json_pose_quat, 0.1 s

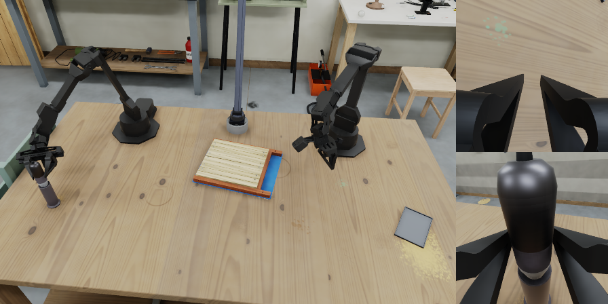R 526 -646 148, 90 34 -26, 35 -94 -1, 36. L 356 366 126, 26 32 -91, 94 14 31, 17. Camera 1300 84 1005, -74 -7 -66, -10 100 0
{"right": {"position": [0.526, -0.646, 0.148], "rotation": [0.111, -0.781, -0.140, -0.598], "gripper": 0.036}, "left": {"position": [0.356, 0.366, 0.126], "rotation": [0.003, -0.621, -0.755, -0.210], "gripper": 0.017}}

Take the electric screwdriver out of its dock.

{"right": {"rotation": [0.111, -0.781, -0.141, -0.599], "gripper": 0.032}, "left": {"position": [0.355, 0.382, 0.132], "rotation": [0.010, -0.532, -0.837, -0.129], "gripper": 0.016}}
